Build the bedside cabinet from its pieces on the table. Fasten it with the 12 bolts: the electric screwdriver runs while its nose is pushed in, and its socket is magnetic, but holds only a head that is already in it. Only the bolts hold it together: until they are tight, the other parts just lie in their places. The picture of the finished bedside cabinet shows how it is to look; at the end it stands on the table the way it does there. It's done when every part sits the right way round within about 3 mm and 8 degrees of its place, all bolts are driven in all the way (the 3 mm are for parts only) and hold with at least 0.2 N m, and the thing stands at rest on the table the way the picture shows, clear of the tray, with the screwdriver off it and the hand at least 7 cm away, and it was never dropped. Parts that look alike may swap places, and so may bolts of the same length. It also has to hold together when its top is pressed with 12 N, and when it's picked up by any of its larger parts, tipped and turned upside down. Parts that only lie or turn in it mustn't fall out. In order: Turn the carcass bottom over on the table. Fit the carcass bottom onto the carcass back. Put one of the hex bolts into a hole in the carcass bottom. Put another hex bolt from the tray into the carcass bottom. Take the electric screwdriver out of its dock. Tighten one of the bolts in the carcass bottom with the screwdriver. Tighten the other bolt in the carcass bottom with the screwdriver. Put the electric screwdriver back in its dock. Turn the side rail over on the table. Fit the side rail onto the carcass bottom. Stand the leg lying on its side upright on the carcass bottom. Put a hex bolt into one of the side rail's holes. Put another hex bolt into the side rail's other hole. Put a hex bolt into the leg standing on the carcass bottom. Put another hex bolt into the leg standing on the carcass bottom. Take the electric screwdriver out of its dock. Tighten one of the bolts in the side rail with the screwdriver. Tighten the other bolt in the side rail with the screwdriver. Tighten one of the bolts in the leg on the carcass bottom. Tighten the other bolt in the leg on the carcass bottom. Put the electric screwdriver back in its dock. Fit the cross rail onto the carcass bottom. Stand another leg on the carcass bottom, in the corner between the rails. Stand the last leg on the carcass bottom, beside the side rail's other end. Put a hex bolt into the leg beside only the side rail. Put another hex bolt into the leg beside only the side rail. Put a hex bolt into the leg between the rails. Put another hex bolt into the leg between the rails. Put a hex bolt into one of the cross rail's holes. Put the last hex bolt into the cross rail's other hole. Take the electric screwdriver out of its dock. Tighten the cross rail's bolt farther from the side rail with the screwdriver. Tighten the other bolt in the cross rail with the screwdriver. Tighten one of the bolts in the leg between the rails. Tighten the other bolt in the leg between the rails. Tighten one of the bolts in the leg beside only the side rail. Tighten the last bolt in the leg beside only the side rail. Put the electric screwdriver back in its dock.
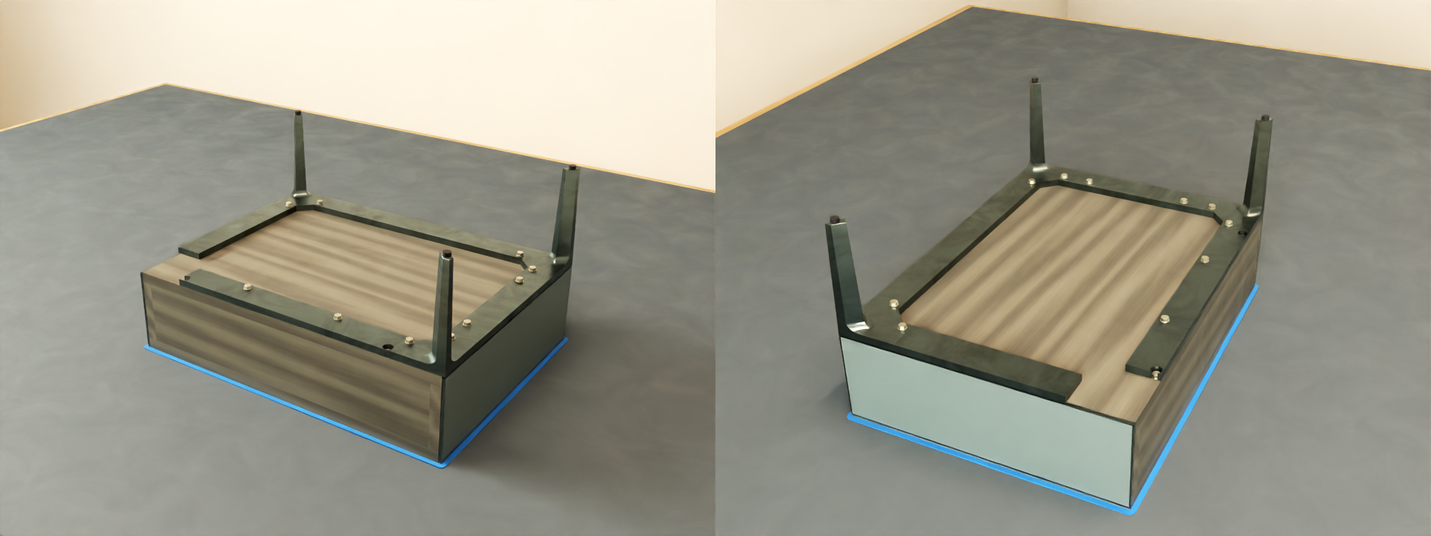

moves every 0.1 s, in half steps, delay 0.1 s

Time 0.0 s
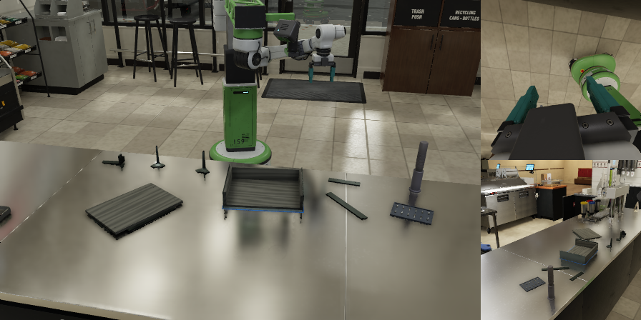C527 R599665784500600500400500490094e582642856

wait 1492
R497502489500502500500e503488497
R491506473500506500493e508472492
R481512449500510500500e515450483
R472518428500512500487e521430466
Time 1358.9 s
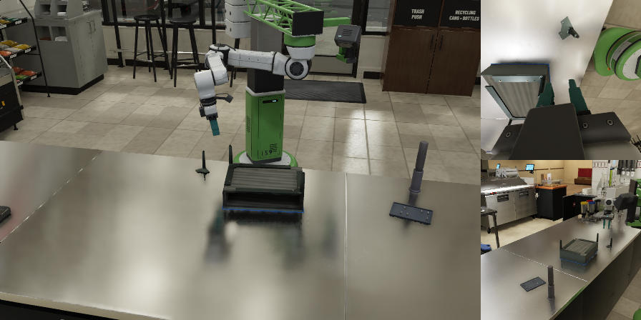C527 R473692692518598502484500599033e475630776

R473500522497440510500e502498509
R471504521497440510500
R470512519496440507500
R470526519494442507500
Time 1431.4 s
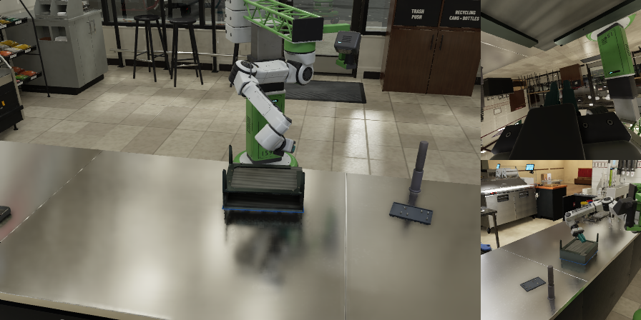C527 R551698664546553571416500554011e502630696

B514512500
B518516499
B522519499
B525522500
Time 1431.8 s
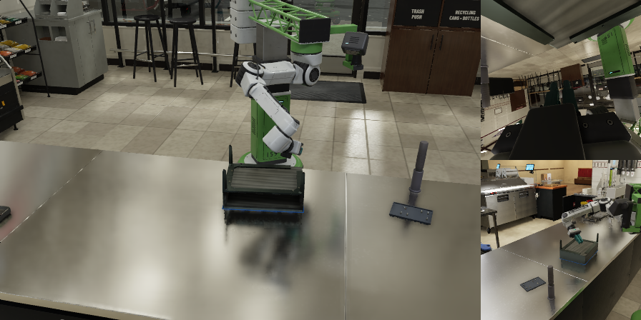C527 R559698659546553571416500554011e509630692

B528525500
B531528499
B534530499
B536532500
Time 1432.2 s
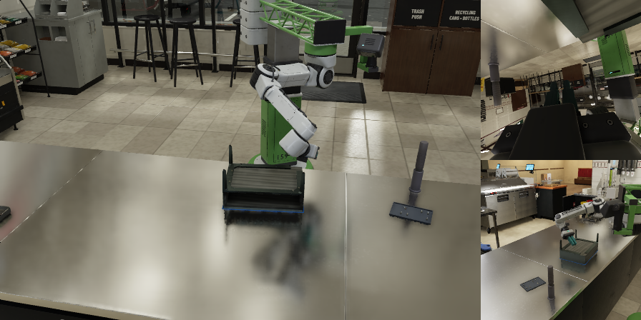C527 R574698650546553571416500554011e523630683

B538533500
B539535499
B540536499
B541536500
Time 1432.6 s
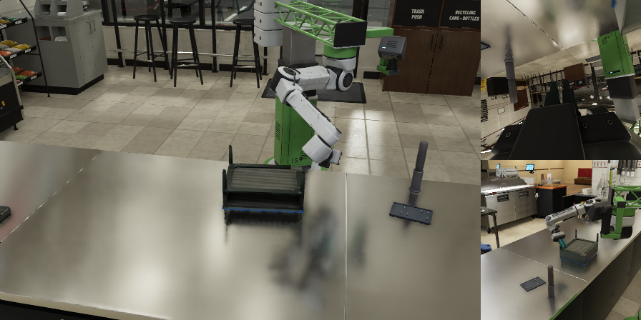C527 R593698638546553571416500554011e542630671

B541536499
B540535499
B539535500
B538534499
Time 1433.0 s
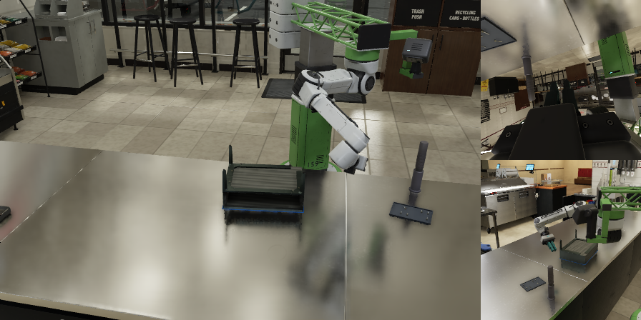C527 R614698625546553571416500554011e563630659

B537532499
B535530500
B532528500
B529526499
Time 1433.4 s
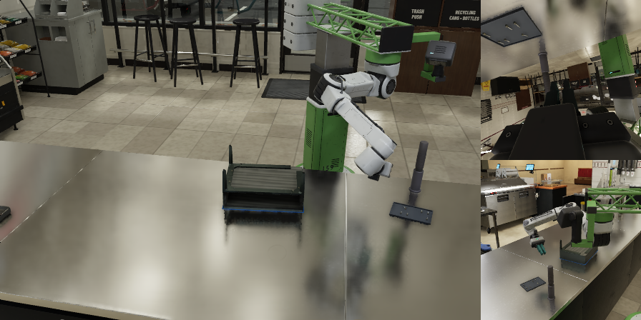C527 R632698614546553571416500555011e581630647

B526523499
B522520500
B519517500
B515513500
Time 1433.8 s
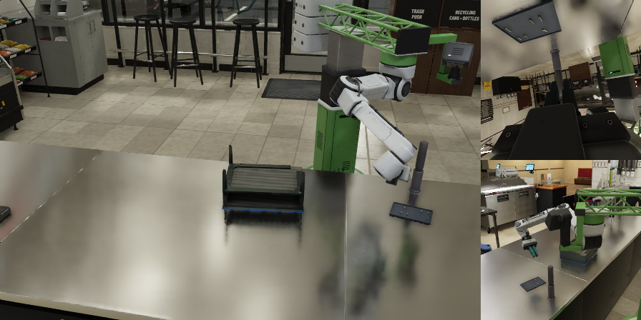C527 R644698606546553571416500555011e594630639

B511509500
B507506500
hold
hold
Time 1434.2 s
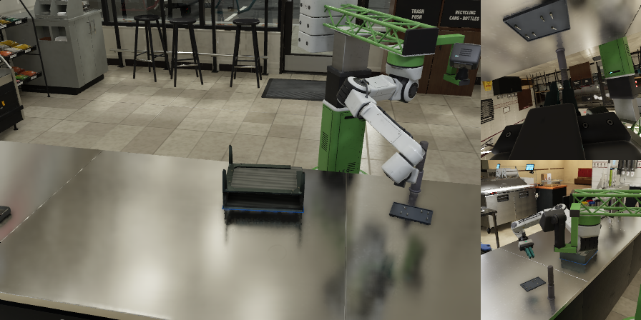C527 R649698603546553571416500555011e600630635

hold
hold
hold
hold
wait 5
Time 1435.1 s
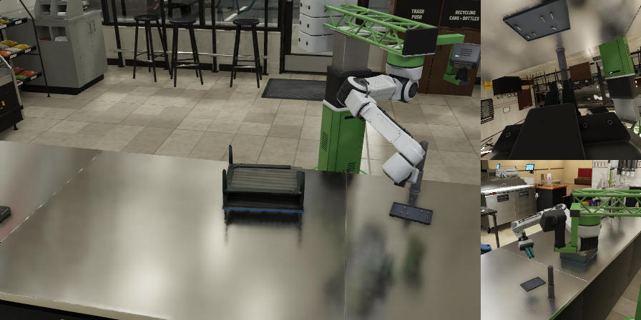C527 R649698603547553571416500555011e600630635

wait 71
R500502500
R500518500
R502536499
R505556497
R504574499
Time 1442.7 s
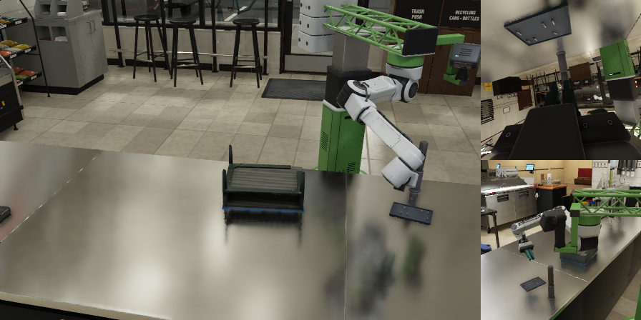C527 R649704603547553571416500555011e600633635

R503588503500498500500e510554484
R503590505
R503586505
R503578505
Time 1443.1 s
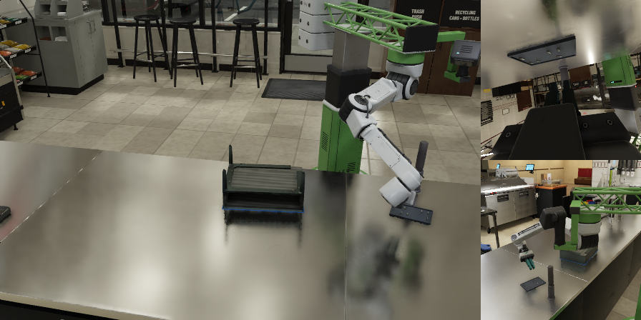C527 R650722604546552572416500554011e603644631

R501556502e511534490
R500540500
R499522498
R499510498
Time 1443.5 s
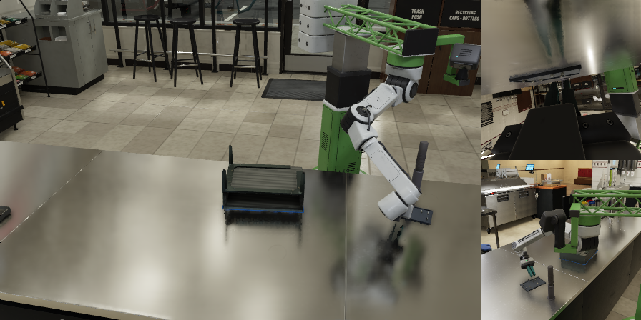C527 R650734604546553572416500554011e605654630

R501506498
hold
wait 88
R501500502
R504502516500502500500
